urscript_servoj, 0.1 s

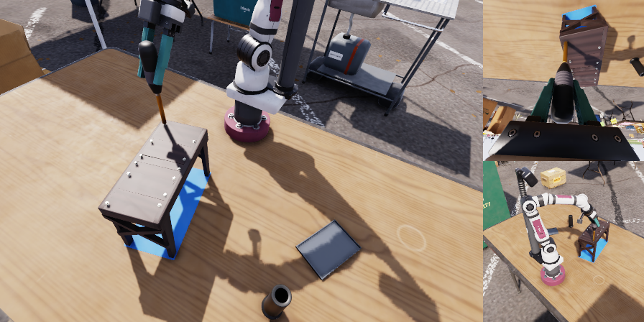R joints 25 -18 123 0 56 -45, 314 -95 331, 50 -2 -86, 4 100 0, 35. Camera 645 293 619, -59 -28 -76, -49 87 7
servoj([0.4371, -0.3195, 2.1462, -0.0021, 0.9844, -0.7821])
rq_move(145)

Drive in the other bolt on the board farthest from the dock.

servoj([0.4385, -0.3153, 2.1604, 0.0097, 0.9661, -0.7868])
rq_move(254)
